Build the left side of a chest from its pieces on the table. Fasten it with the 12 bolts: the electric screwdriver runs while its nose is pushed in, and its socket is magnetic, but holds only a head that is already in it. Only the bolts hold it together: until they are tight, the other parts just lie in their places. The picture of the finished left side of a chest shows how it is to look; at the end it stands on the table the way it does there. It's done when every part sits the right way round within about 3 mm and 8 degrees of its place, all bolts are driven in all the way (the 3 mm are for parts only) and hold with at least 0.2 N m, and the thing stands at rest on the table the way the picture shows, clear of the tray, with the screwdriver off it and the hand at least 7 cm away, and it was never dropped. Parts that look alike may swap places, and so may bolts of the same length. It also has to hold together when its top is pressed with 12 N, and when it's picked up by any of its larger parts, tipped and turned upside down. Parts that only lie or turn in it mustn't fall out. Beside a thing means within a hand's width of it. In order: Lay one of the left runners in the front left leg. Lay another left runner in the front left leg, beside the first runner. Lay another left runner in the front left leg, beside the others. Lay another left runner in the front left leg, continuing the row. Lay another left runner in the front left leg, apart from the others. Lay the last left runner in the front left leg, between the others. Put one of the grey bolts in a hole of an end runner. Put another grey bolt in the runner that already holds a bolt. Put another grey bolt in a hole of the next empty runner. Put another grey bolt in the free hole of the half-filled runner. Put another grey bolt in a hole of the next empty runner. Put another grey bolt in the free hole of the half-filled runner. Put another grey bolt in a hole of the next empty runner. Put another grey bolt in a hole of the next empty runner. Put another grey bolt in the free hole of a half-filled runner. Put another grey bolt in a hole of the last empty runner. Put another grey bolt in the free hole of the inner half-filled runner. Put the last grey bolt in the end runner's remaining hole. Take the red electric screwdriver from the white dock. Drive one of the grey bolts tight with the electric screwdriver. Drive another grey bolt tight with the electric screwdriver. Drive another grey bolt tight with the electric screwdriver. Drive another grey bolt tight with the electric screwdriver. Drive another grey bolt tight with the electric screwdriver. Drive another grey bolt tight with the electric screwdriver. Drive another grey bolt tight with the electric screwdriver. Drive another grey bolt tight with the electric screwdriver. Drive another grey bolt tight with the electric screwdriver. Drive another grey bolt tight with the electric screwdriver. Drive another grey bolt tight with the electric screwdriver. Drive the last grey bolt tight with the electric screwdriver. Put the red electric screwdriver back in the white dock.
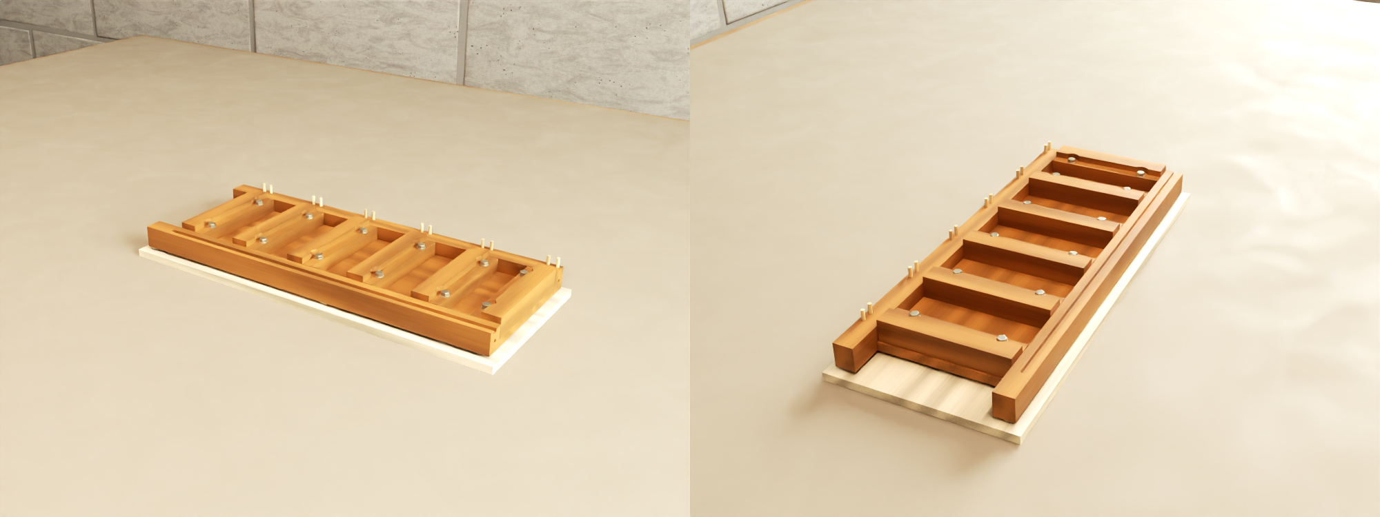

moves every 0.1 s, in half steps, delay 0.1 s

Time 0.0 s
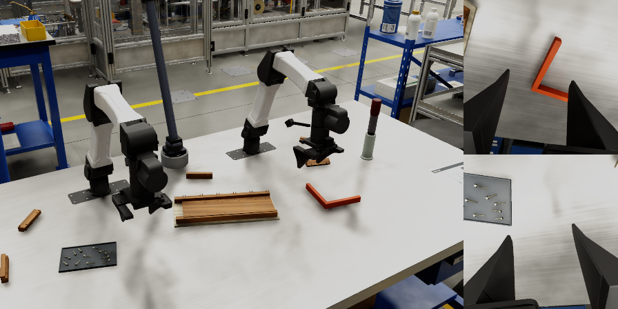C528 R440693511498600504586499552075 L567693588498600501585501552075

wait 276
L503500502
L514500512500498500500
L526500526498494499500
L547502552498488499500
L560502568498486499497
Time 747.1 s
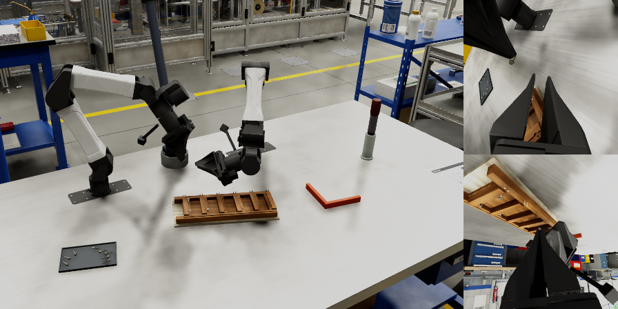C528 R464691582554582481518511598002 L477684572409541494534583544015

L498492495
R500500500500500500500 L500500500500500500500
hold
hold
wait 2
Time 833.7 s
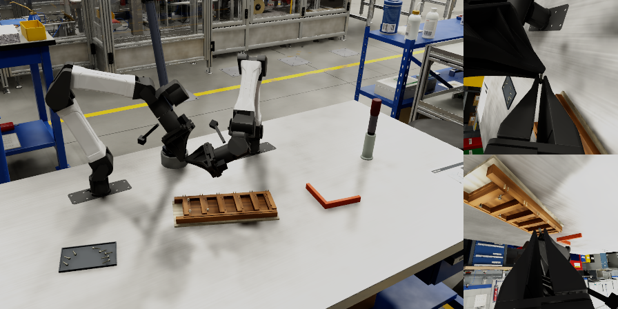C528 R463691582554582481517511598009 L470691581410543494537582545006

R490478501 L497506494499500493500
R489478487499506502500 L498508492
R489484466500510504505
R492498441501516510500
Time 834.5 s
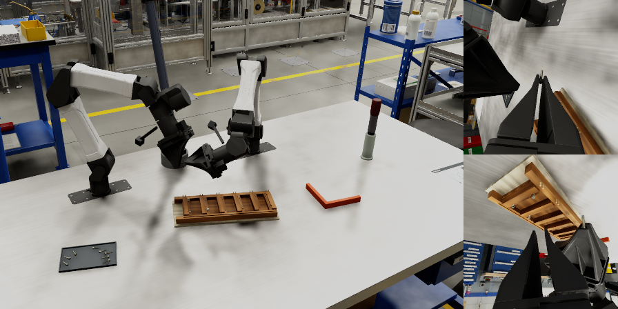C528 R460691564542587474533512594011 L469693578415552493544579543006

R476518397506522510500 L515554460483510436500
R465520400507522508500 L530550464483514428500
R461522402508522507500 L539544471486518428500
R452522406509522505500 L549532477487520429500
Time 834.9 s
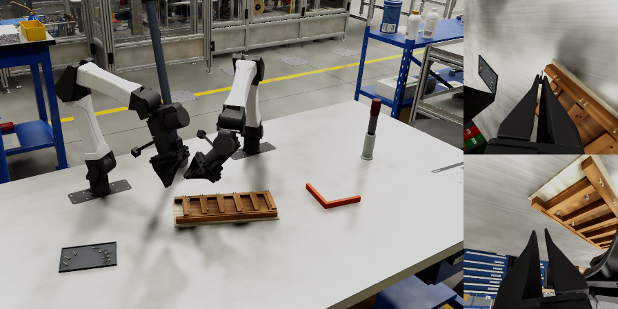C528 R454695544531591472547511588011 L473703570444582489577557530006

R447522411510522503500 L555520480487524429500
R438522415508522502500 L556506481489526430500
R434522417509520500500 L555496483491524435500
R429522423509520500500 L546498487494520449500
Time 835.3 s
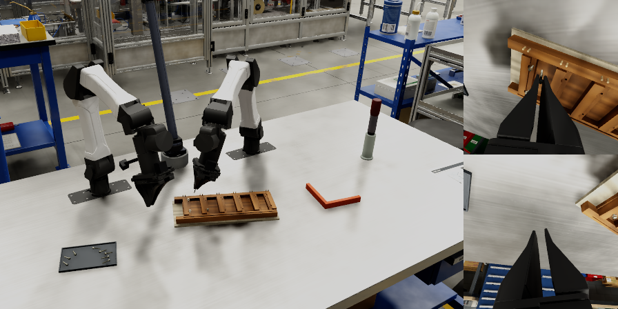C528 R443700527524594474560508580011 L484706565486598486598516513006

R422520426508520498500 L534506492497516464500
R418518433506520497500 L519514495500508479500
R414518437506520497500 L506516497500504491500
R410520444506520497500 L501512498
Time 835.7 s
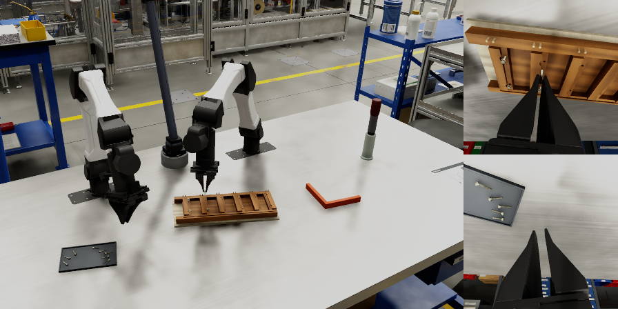C528 R427704513521595476571502570011 L490707563507598483600494505006

R404520450506520494500
R405522460506520494500
R409522467504518493500
R426518477503514495500
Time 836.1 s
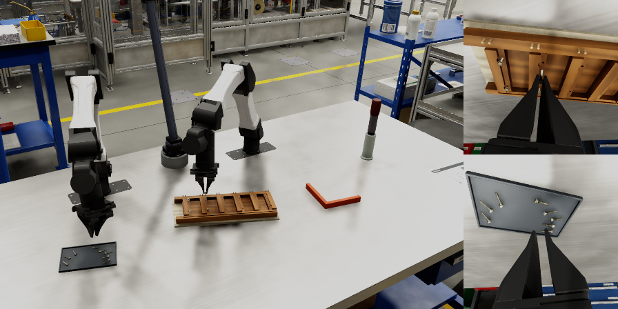C528 R410707506520595478579498561011 L490707563507598483600494504006

R449514485500510496500
R471508490499506497500
hold
hold
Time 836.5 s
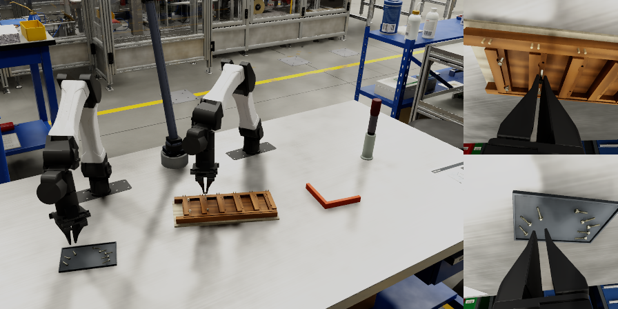C528 R399710503521595477584495554011 L490707563507598483600494504006

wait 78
R503504499497500498500 L500504500500500500500
R503508502491500495500 L500504500501500503500
R503516506485500489500 L500508500502502505500
R503520506482500487500 L501510498501502507500
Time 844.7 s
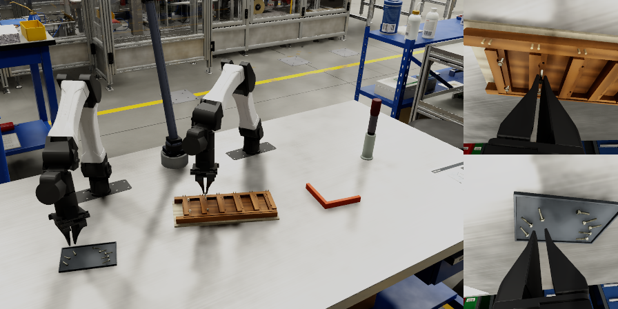C528 R399711503522594475584495554011 L490707563506598483600495505006

R502522505480500486500 L504512497501502507500
R503520504481500489500 L503508499
R501518503486500492500 L501504498498500503500
R502516501491498495500 L500504500
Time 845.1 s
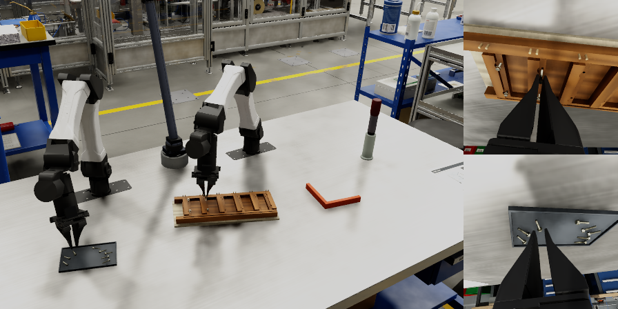C528 R400716504530588463584495554011 L490710563502599484600498504006

R502516501497498496500 L499504502
R503516504501500498496 L498506503
R501514503 L501504507
R500512504500500500497 L500504509
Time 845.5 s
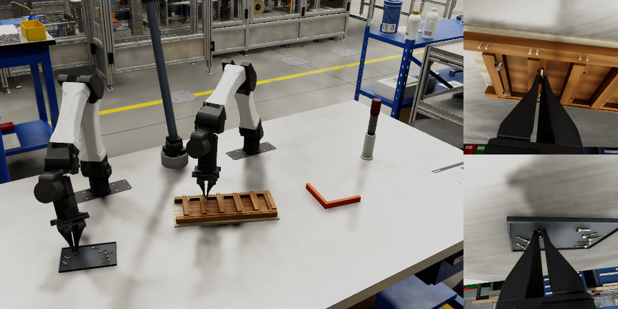C528 R400719504531587462583494555005 L490710563502599483600499503006

L500504509
L499504511
L499504513503500499500
R501514507 L498504515
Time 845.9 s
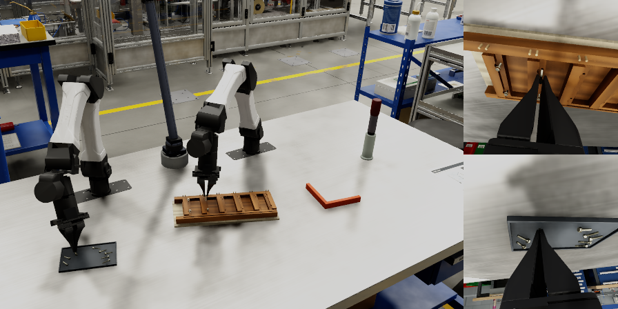C528 R400718504531586460584495555002 L490710563501598482600499504006

R501514507504500500504 L497504514
L499502513
L502500513
L503498511
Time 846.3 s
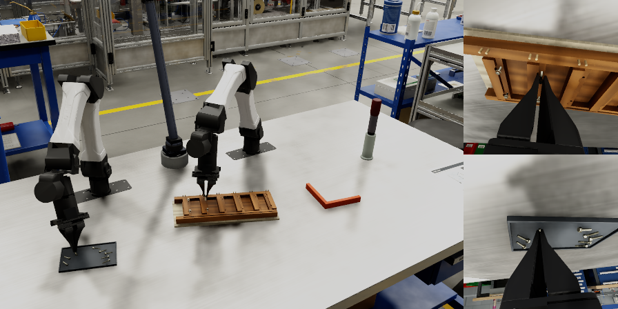C528 R400718504531586460584495555002 L490711564501598482600499504006

L502500508
L503502506505500498500
L503502504
L503502502
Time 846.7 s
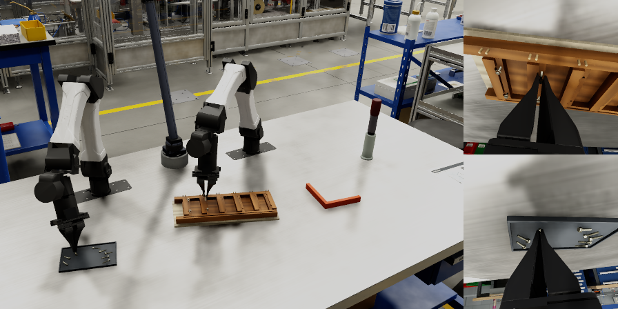C528 R400718504531586460583495555002 L490711564501598483600499504006

L504504500
L505504498
L505504496
L503502495
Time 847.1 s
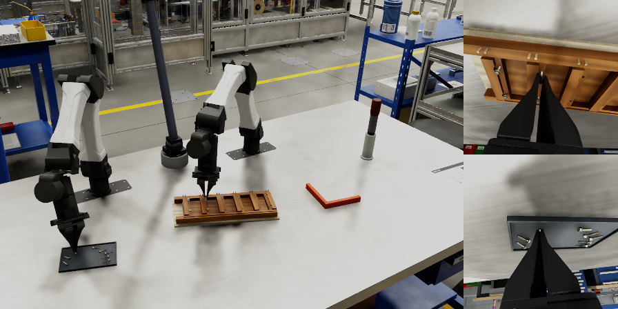C528 R400718504531586460584495555002 L490711564502599484600499504006

L504502493
L505502491
L504502493
L500502496497500501500
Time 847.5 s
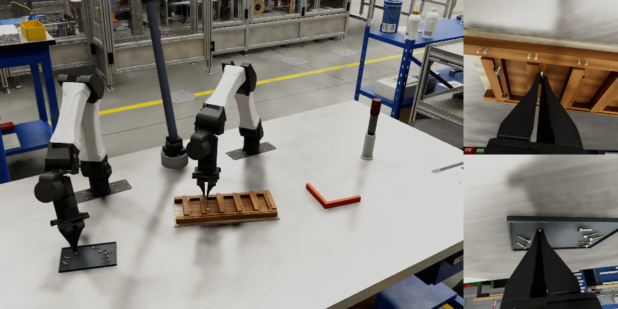C528 R400718504531586460584495555002 L490711563502599485600499504006

L501504498
L502504501
L502500501
L502498501
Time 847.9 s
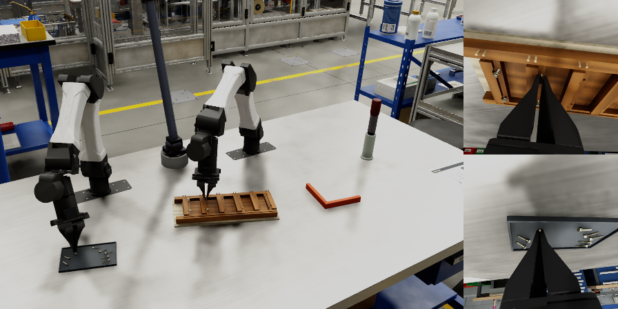C528 R400718504531586460583495555002 L490712564501599484600499503006

hold
L502498501498500499500
hold
hold
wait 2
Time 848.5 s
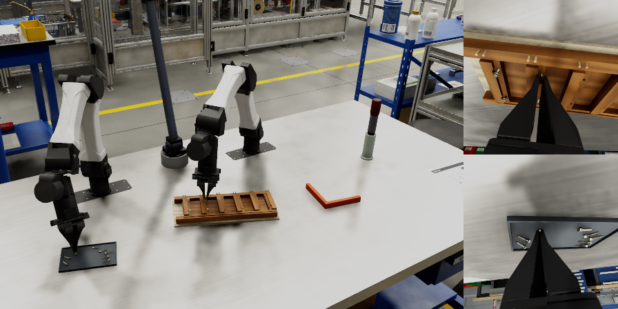C528 R400718504531586460583495555002 L490712564501599484600499503006

hold
hold
hold
hold
hold
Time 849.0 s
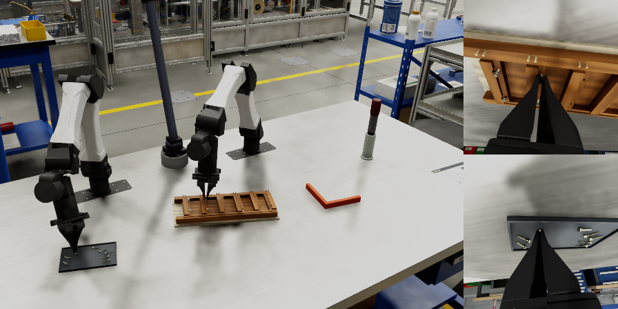C528 R400718504531586460583495555002 L490712564501599484600499503006

hold
hold
hold
hold
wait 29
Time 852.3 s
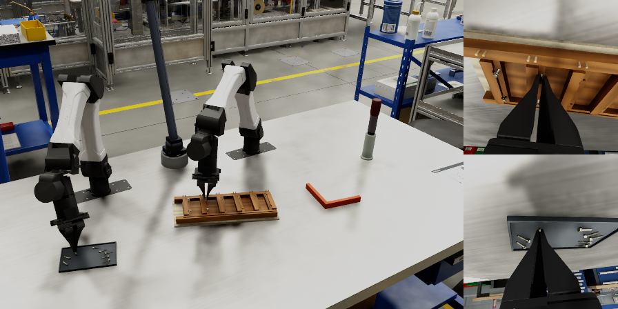C528 R400718504531586460583495555002 L490712564501599484600499503006

hold
hold
hold
hold
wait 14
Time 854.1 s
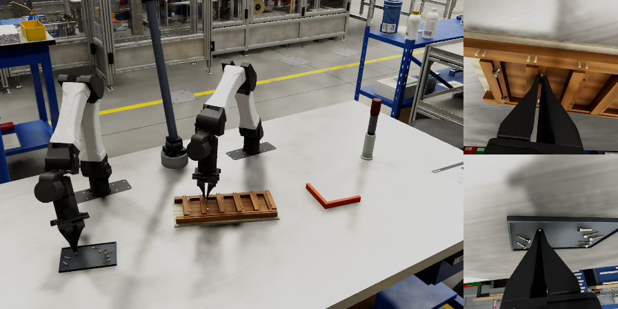C528 R400718504531586460583495555002 L490712564501599484600499503006

hold
hold
hold
hold
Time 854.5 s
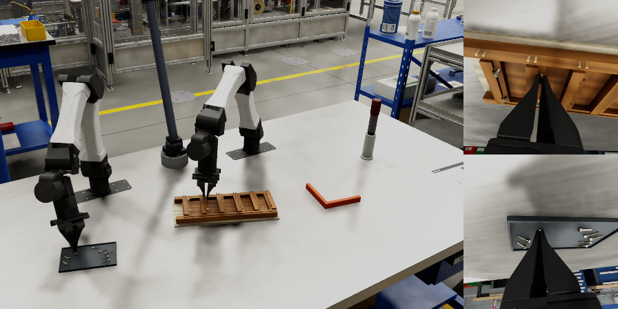C528 R400718504531586460583495555002 L490712564501599484600499503006

hold
hold
hold
hold
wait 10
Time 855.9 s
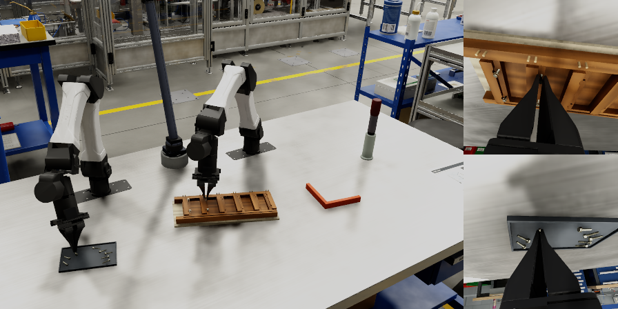C528 R400718504531586460583495555002 L490712564501599484600499503006

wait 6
R501512507 L500498500
R502502505503500499500 L500502500
R503490504502500501500 L500504500500500500507
R505478503 L498506499
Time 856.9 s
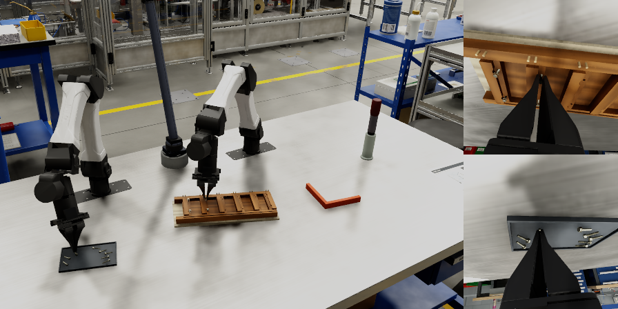C528 R400718504531587461583495555002 L490712564501599484600499503006

R510464503500498500500 L496506500499500497514
R527456501499494502500 L500506500499500497504
R549458507498490503500 L498506499500500500495
R574468516499484506500 L500498500
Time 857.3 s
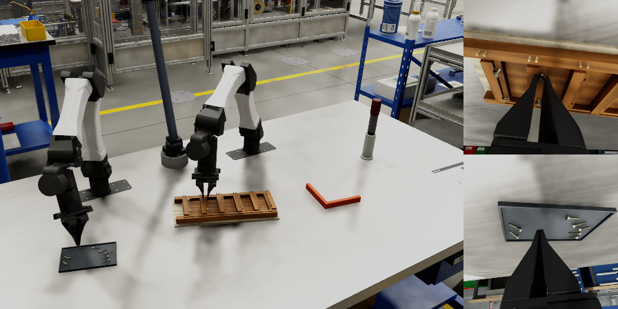C528 R405712505532587463581496558002 L490712563502599483600499503015

R589476530499482506500 L496488503
R594480537498480508500 L496474503501500503500
R592480545496480507500 L496464500500496509500
R587484554499480506500 L487464507503494520500
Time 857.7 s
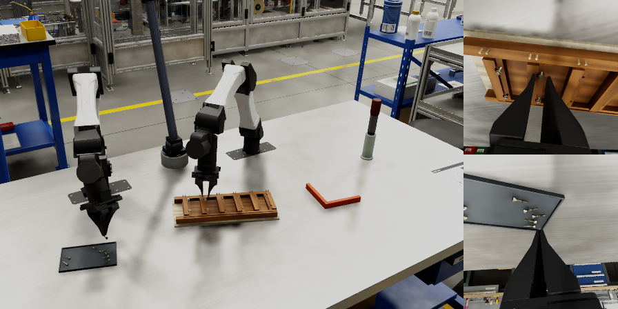C528 R424707511533588465572501569002 L489709564500599485600501504015

R585486562499480506500 L482468511507490529503
R582488567497480505500 L475478516510486540500
R576486568494480503500 L470486517512482548496
R571486574495480502500 L468488521513482554500
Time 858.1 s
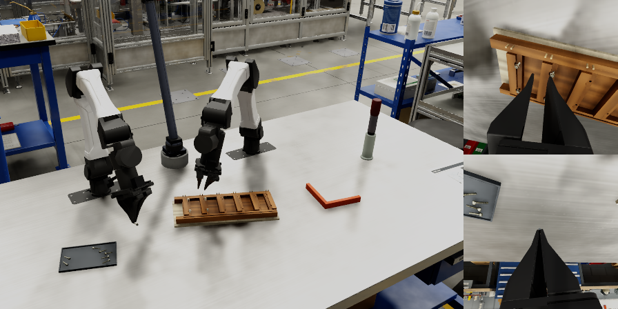C528 R439705522535588467562504578002 L485705567480598490597521511017

R565486580495480502500 L470480517513482554500
R559484584493480501500 L473470515513484554500
R554482588493480501500 L476462514512484555500
R547480588494480499500 L481456513511484554500
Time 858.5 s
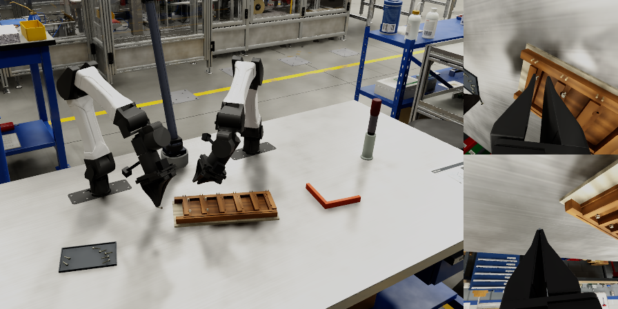C528 R454701539541586469548509587002 L479701571443582496579555528014

R542480588493480496500 L486450513512484553500
R538478592492478493500 L491444511511486554500
R533478597492478493500 L499442511511488554504
R523480598495478493500 L498448508508490546500
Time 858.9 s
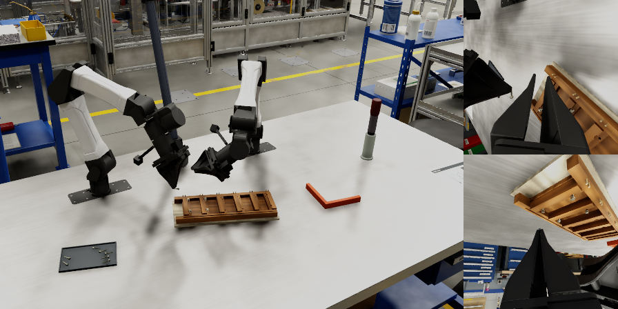C528 R461697555548583471536511593002 L477693574421561497555574538014

R516482598496478491500 L492460507507492536500
R508480596496480491500 L480480503502494522497
R500482590498482492500 L475496500501496510500
R494486568499486493500 L479502497
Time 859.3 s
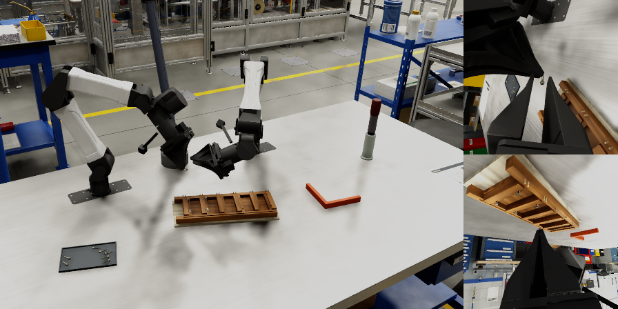C528 R465693574558579477522512597002 L475687575410543495537582544018

R495488545498490495500 L482504499499500502500
R501490526 L489504499
hold
hold
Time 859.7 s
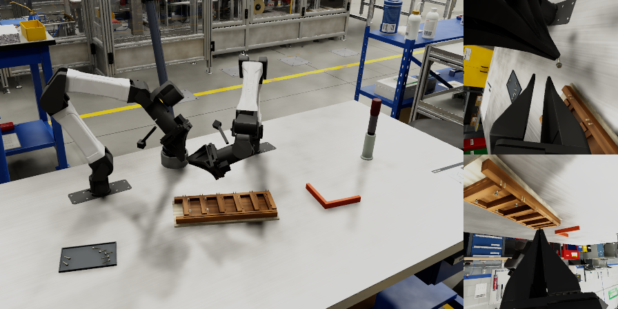C528 R464692582561577481517512598002 L472688575409542495536582544015

hold
hold
hold
hold
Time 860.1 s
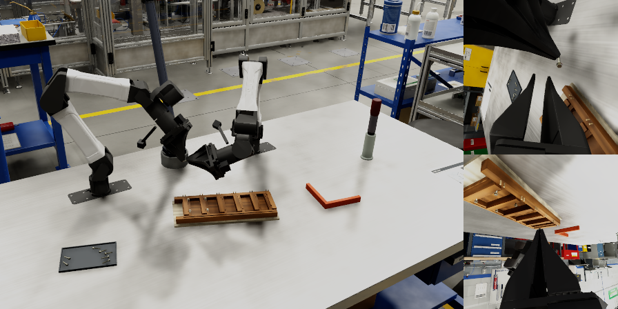C528 R464692582561577481517512598002 L472688575409542495536582544015

hold
hold
hold
hold
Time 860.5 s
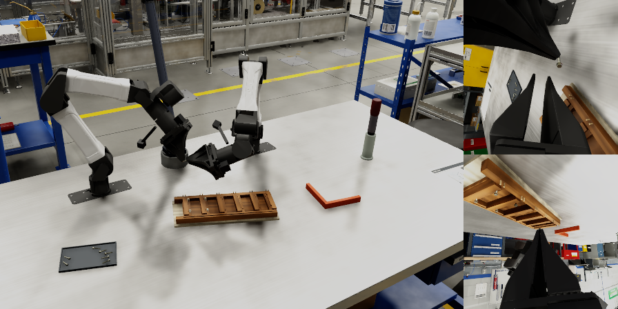C528 R464692582561577481517512598002 L472688575409542495536582544015

hold
hold
hold
hold
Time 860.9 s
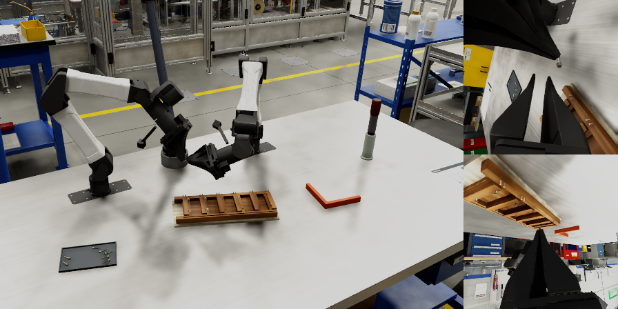C528 R464692582561577481517512598002 L472688575409542495536582544015

hold
hold
hold
hold
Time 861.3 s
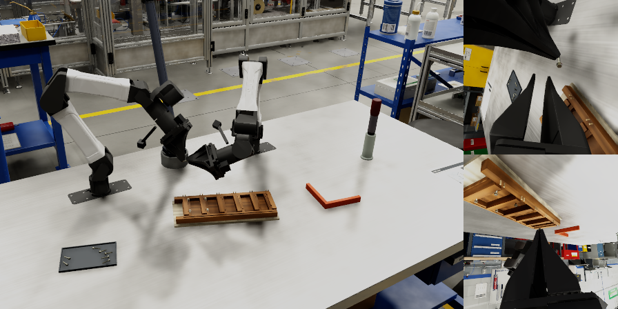C528 R464692582561577481517512598002 L472688575409542495536582544015

hold
hold
hold
hold
